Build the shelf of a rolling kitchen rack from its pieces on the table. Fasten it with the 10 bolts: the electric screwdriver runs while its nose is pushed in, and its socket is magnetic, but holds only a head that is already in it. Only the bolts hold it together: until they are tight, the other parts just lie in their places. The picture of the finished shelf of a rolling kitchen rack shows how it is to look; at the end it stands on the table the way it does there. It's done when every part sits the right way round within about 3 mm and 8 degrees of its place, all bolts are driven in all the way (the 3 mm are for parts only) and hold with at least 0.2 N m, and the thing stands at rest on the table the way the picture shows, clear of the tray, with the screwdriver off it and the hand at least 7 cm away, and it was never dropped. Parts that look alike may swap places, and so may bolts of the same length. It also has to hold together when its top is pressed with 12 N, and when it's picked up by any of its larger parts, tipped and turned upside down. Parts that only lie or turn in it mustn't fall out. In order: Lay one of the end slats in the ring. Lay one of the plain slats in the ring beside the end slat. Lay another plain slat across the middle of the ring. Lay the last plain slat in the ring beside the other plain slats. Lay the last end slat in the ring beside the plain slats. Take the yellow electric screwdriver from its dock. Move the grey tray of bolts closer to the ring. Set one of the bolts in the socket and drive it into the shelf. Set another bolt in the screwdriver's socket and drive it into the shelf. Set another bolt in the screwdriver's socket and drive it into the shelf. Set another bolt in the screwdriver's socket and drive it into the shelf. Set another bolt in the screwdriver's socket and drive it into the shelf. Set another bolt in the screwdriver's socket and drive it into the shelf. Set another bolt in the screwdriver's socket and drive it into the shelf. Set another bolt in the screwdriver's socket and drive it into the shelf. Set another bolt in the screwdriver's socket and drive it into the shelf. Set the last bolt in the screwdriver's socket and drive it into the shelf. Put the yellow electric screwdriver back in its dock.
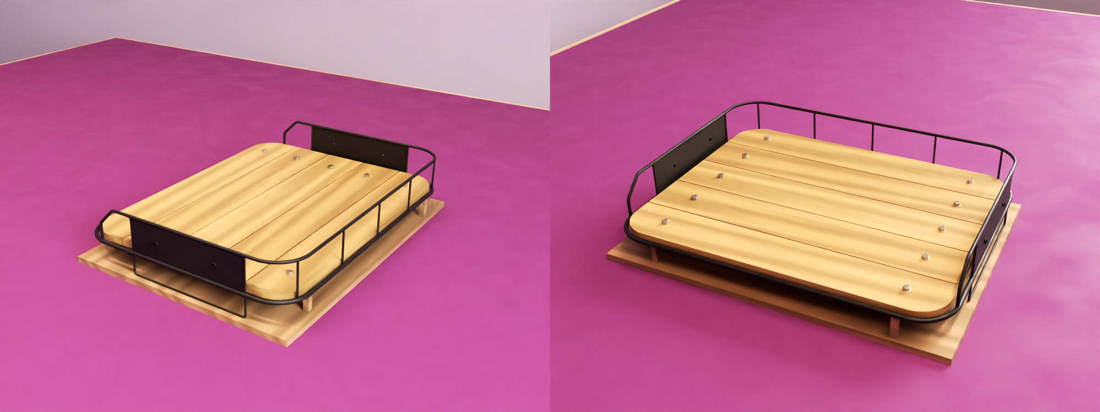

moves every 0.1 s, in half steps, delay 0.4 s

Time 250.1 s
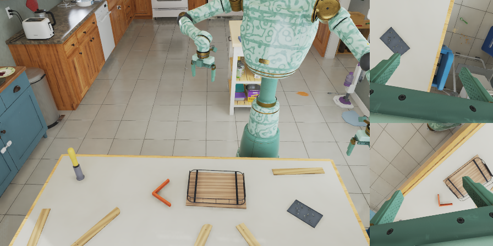C537 R521702606502600501583499445110e496645676 L698745493502600505600498499110e708657555

L500500502500500500500
hold
hold
L500500500
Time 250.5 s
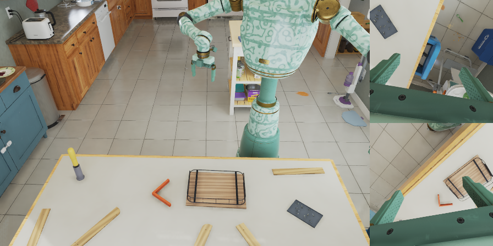C537 R521702606502600501583499445110e496645676 L712738488504600500599497513110e713652554

hold
hold
hold
hold
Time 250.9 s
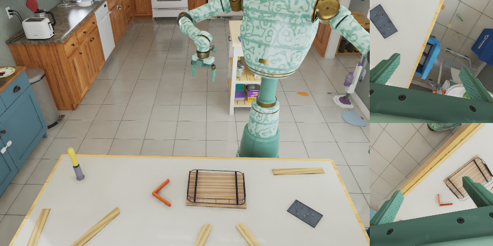C537 R521702606502600501583499445110e496645676 L712738488503600500599497513110e713652555

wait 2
L500500502500500500473
hold
L502498500500500500460
L502498500500500500474
hold
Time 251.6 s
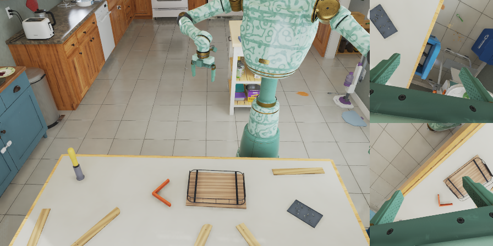C537 R521702606502600501583499445110e496645676 L712738488504600500599497513110e712652554

L500500502
hold
hold
hold
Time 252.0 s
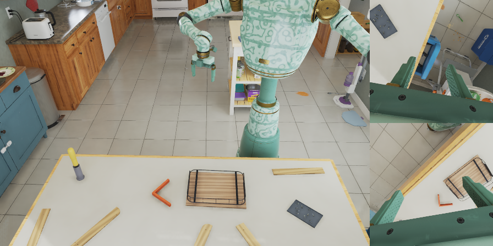C537 R521702606502600501583499445110e496645676 L712738488504600500599497513057e712652554

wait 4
B502497497
B507490491
B513481484
L490496501500500498500 B518474478
B522469473
B523465470
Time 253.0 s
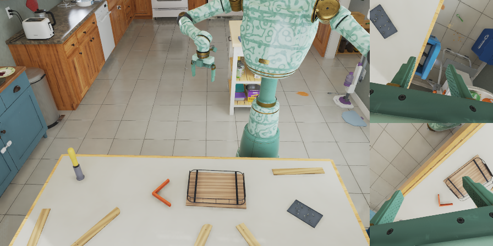C537 R521701607501600501583499444110e496645677 L711738488503600500599497513057e712652554

B523465471
B522468473
B519473476
B514479482
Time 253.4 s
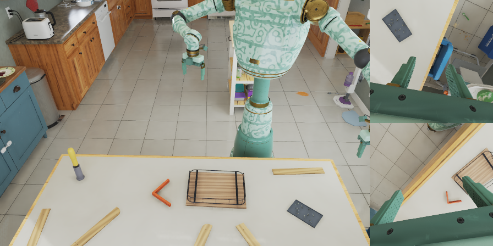C537 R508702612501600501580499440110e485645685 L691738484504600500600496508057e692652549

B508488490
B504495496
L510502499 B505495495
B510490490
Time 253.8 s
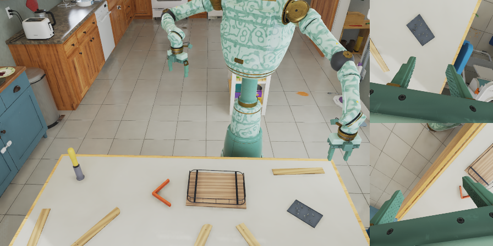C537 R485702624502600500574499433110e471645697 L655738478504600500600496498057e666652543

B516485485
B520480480
B523477477
B525475475
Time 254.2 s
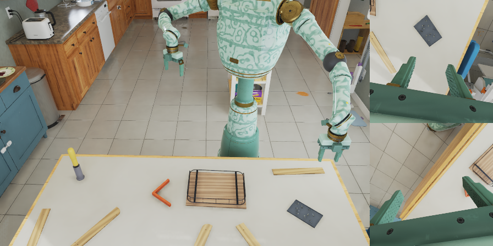C537 R480701627502600500572499431110e467645700 L647738477504600499600496496057e659652542

B525475475
B524476476
B522478478
B519482482
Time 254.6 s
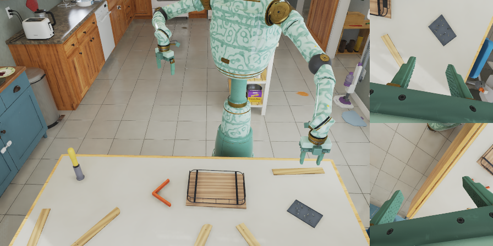C537 R466702633502600500568499427110e458645707 L623738474504600499599496490057e640652538

B514486487
B508492492
B504497496
B504497496
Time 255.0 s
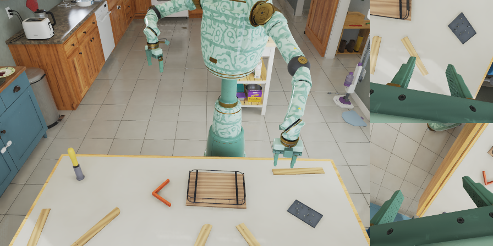C537 R450702642502600500563499422110e448645716 L596738472504600499598496482057e617652534

B508494493
B514491488
B518487484
B521484481
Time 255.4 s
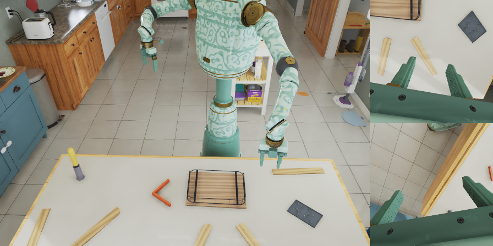C537 R444702645502600500560499420110e444645720 L584738471504600499598496480057e607652533

B524483479
B526482477
B526481477
B525482478
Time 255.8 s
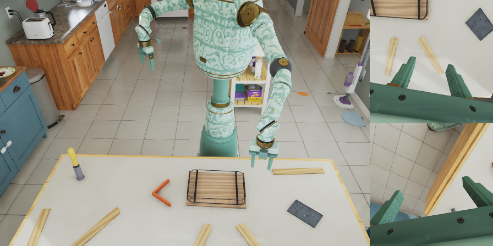C537 R439701648501600500558499419110e439645724 L575738470503600499597496477057e596652531

B524483479
B521485481
B517488485
B513491489
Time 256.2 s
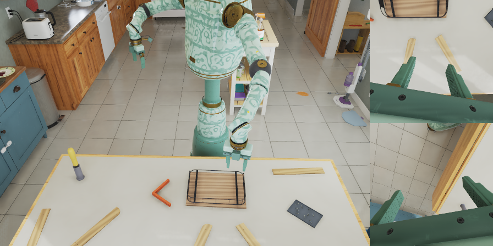C537 R424702657502600500552499414110e431645731 L545738469504600499595496470057e574652529

B508494493
hold
hold
hold
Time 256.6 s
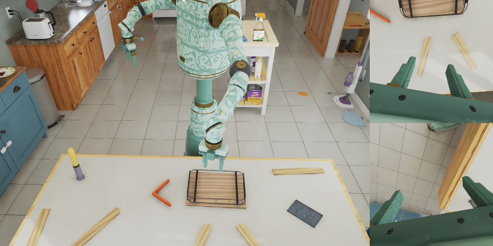C537 R412702664502600500547499412110e424645738 L523738470504600498593496464057e556652528

hold
hold
hold
hold
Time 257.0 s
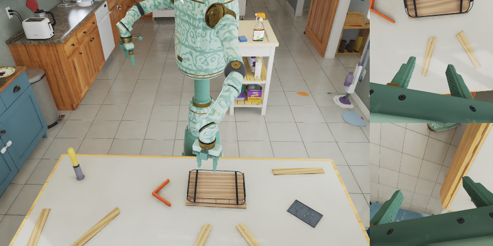C537 R410702666502600500546499411110e423645740 L518738470504600498593496463057e551652528

hold
hold
hold
hold
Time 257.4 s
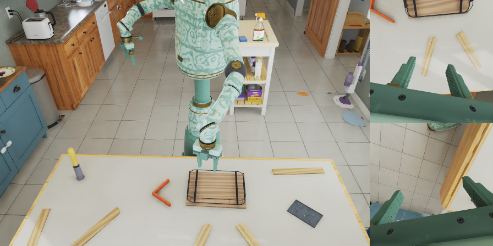C537 R410702666502600500546499411110e423645740 L518738470503600498593496463057e552652528

hold
hold
hold
hold
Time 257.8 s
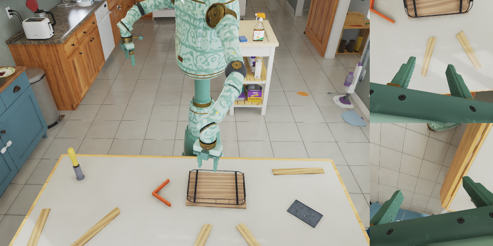C537 R410702666502600500546499411110e423645740 L519738470503600498593496463057e552652528

L500498500
R500498500 Le508504499
hold
Re496510502 Le515508495
hold
Re496514502 Le517512496
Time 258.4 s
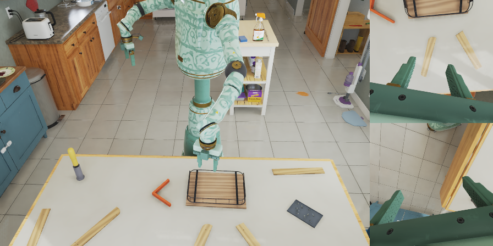C537 R410702666502600500546499411110e423645740 L519738470503600498593496463057e552652528

L502496500e521512494
Le519516494
R500496500e494514501 Le517514496
Re494516499 L500498500e515516495
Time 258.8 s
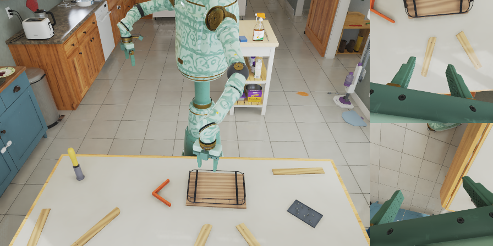C537 R410702666502600500546499411110e422647740 L518738470503600498593496463057e554653527

Re494520499 Le515516495
Re494520499 Le515518495
Re492518499 Le515518495
Re492518499 Le513520495
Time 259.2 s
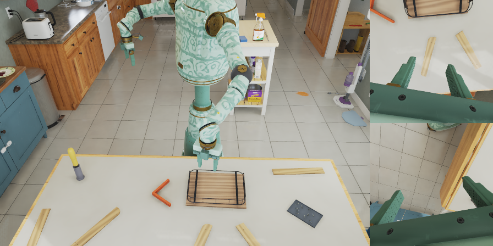C537 R410701666502600500546499411110e421650740 L519738470504600498593496463057e558656526

Re494520499 Le513520495
Re494520497 Le510520497
Re494518497 Le510522497
Re494518497 Le508522497
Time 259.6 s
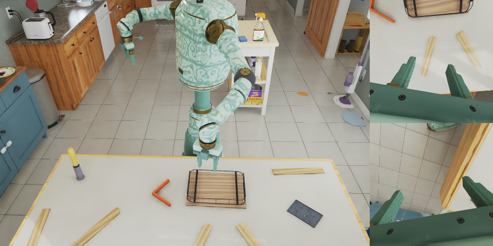C537 R410701666501600500546499411110e419655740 L519738470503600498593496463057e562660525

Le508522497
hold
Re496512498 Le504518498
Le506522499
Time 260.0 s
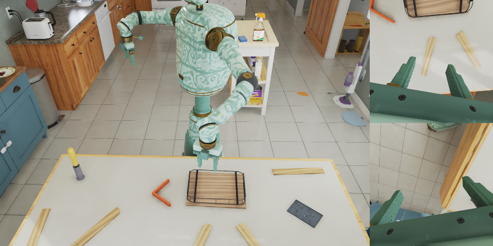C537 R410701666501600500546499411110e418659739 L519738470503600498593496463057e564664524

R502504502 L500504502
Le502514498
hold
Le502514500
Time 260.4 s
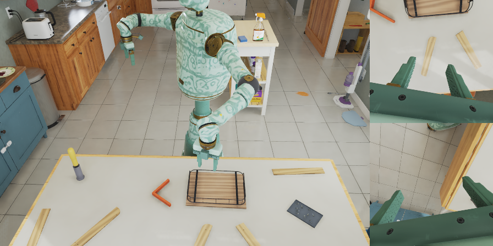C537 R410701666501600500546499411110e417662739 L518738470503600498593496463057e566668524

hold
hold
R500500500
hold
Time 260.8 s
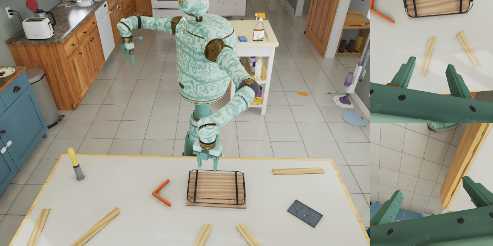C537 R410702666502600500546499411110e416665739 L518738471504600498593496463057e566672524

hold
hold
hold
hold
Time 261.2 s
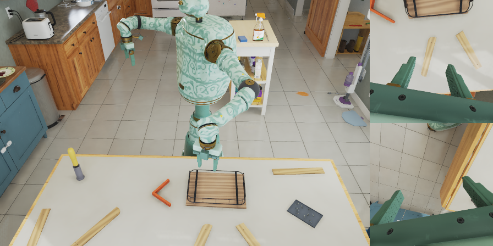C537 R410702666502600500546499411110e416665739 L518738470503600498593496463057e567673524

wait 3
L502502500
R500504500 L502506500
R500512500 L500512500
R500520500e500504504 L500520500e500522500
R500528500 L500526500
R500532500 L500532500e502532498
R500538502 L502538500e502540498
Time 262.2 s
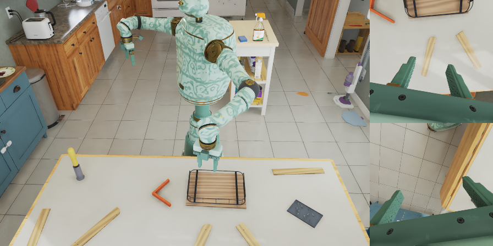C537 R410702666502600500546499411110e416665738 L519738470503600498593496463057e567673524

R502546502 L500546502e502546498
R500548500 L500548500e502544496
R498556500 L500556500e500548496
R500562500 L500560500e500554496
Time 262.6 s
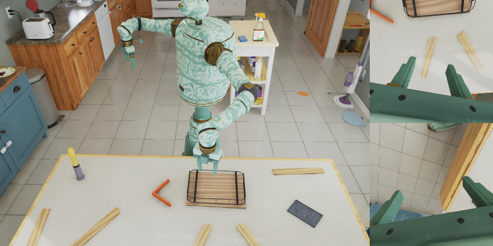C537 R410708666502600500546499411110e416668739 L519745470503600498593496463057e566678524

R502566500 L500564500e501556494
R500570500e492548503 L500570500e503556492
R500572500e490552503 L500572500e503554492
R500572500e486566503 L500572500500500498500e503554490
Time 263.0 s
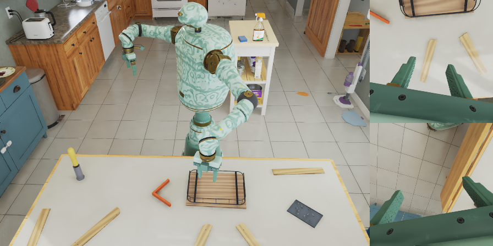C537 R410718666502600500546499411110e415679739 L519755470503600498593496463057e566689524

R500574502500500498500e484572502 L500574502e501552488
R500574502e480572502 L500574500e503548488
R500576500e476572502 L500576500e501546486
R500574500e472572503 L500574500e499542486
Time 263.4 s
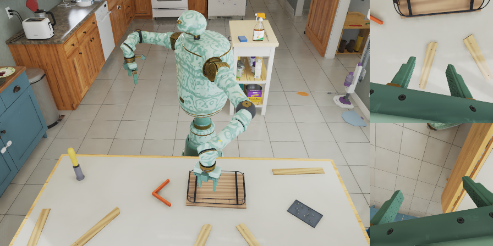C537 R410733666502600500546499411110e415692740 L519770470503600498593496463057e566701523

R500572500e468572503 L500572500e497538486
R500568502e463572504 L500568500e495536487
R502566502e459570504 L500564500e493534489
R502562502e453566505 L500560500e491530489
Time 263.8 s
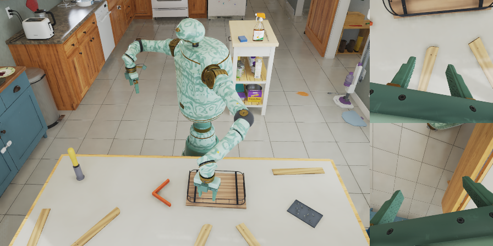C537 R410750666503600500546499411110e414707739 L519787470504600498593495463057e564712523

R500558502e451562505 L500556500
R502554502e447560505 L502552500e488528495
R502546502e445554505 L502546500
R500538504e445548505 L500538500e486520501
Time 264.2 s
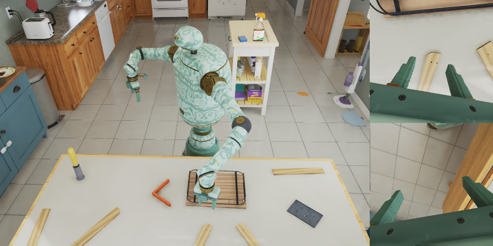C537 R410768666503600501546500411110e413723739 L518805470504600498593495463057e562721521

R502532504e445542505 L502534502e484514502
R500526502e447534505 L502522500500500502500e485508505
R502520502e451526505 L506512501e489500509
R502512502498500502500e455518506 L510498503e495488514
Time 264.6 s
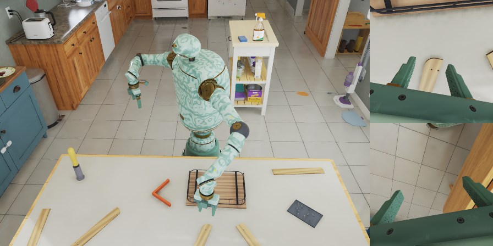C537 R410780666502600501545500411110e412734739 L518816470504600498593495463057e560727520

Re459510504 L510490505e494482516
R504502504e459506504 Le493484513
Re459506504 Le489488513
Re459508504 Le485492513
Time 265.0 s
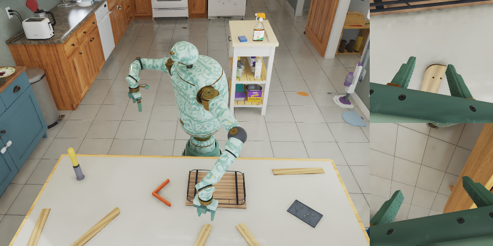C537 R410786666502600501546500411110e409740739 L517825470506600499592494462057e558732518

Re459508504 Le485492513
Re459506504 Le485492513
Re459506504 Le487492513
Re459506504 Le487492513
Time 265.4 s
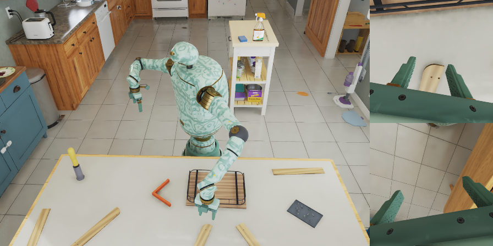C537 R410786666501600501546500411110e410741739 L519823470504600499593496463057e559731519

Re459506504 Le487492513
hold
hold
hold
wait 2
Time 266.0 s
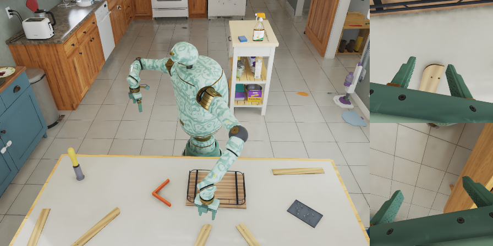C537 R410787666502600501546500411110e410741739 L519824470504600499593496463057e559731519

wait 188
R500496500 L500496500
R496486496 L500484502
R491472489 L500468498
R486450477 L495448485500500502500
R481430466 L491434469498500502500
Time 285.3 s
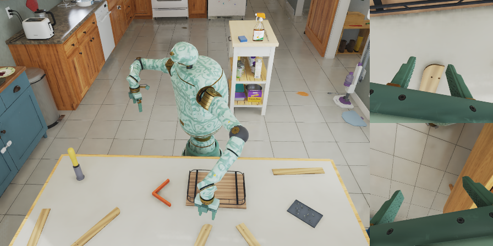C537 R410787666502600500546499411110e410741740 L518823470504600498593496463057e559731519

R480418462498500500500 L485438444
R482410462 L481452426e426476473
R482408462 L480468420e406492473
R482410462 L483480428
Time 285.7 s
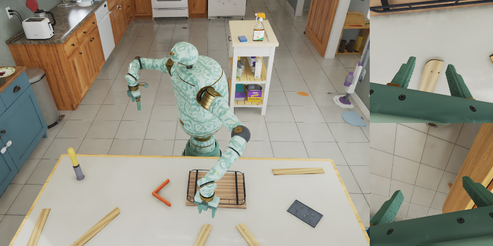C537 R408780663502600500546499411110e408738737 L518816469503600498593496463057e562732520

R483416464 L485484450e421510488
R487432471 L492488475
R490454479 L501496492
R493474487e503470490
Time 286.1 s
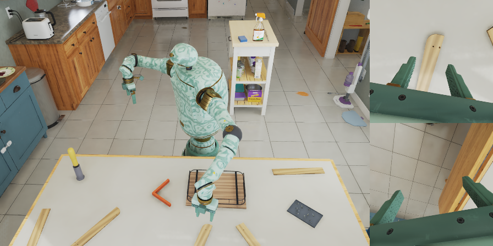C537 R404761655502600499546498411110e402727727 L515806454503600498593497463057e548729515

R496488496498500500500
hold
hold
hold
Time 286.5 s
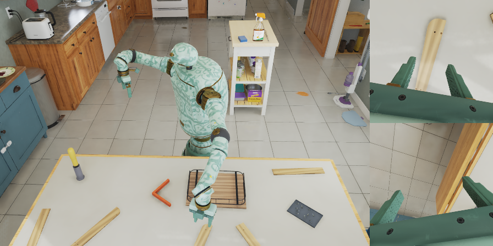C537 R401747648502600499546499411110e401715719 L512803447503600498593497463057e536730513

hold
hold
hold
R500500500 L500500500
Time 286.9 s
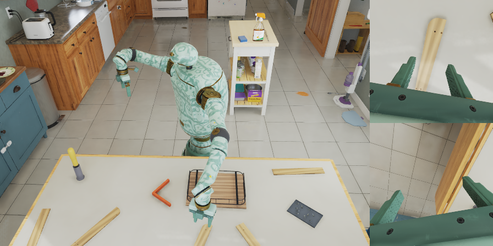C537 R400744647502600499546498411110e401713719 L512803447503600497593496463057e536730513

R498508496e504488500 L496506498e496520500
R496524496e506482505 L496522498e500544500
R496538498e503496506 L502540498e510558497
R498548500500500500500 L502550500e515566495
R498554500e498524504 L498554500500500500500e517570494
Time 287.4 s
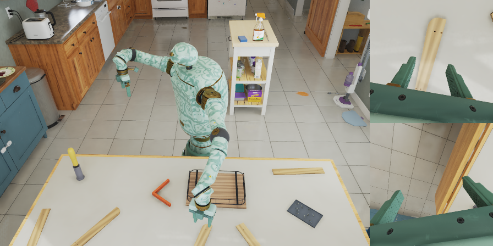C537 R400745647502600498546498411110e401713719 L512804447503600497593496463057e536730513

R500554500 L498552500e517568494
R504546502e498524504 L500544500e517560494
R504536502 L500534500e515548493
R502518502e504504502 L498518500e513532495
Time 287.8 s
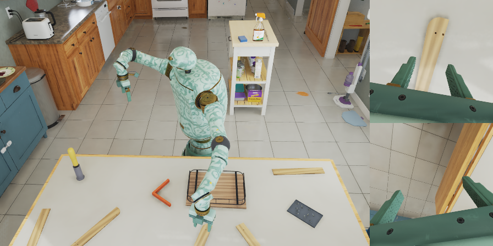C537 R399755646502600499546498411110e401714720 L512814447503600498593496463057e537742513

R502504502 L500504500500500502500
R504496502
hold
hold
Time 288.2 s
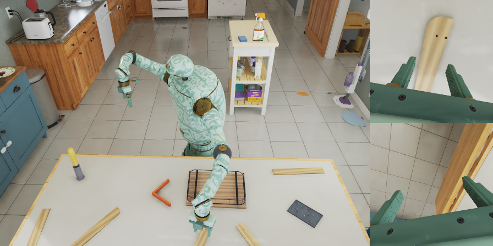C537 R399764647502600499545498411110e400719721 L512823447503600497593496463057e540755513

hold
L500500500
hold
hold
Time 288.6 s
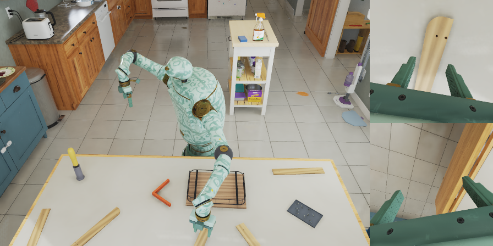C537 R400764647502600499545498411110e402718722 L512823447502600497593497463057e541757512

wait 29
L502502500
L502514500
L500528500500500498500
L498536500
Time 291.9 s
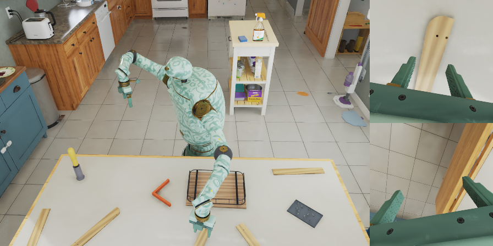C537 R400764647502600499545498411110e401718722 L512823447503600497593497463057e541757512

L500538500
L500528500
L500516500
L500506502
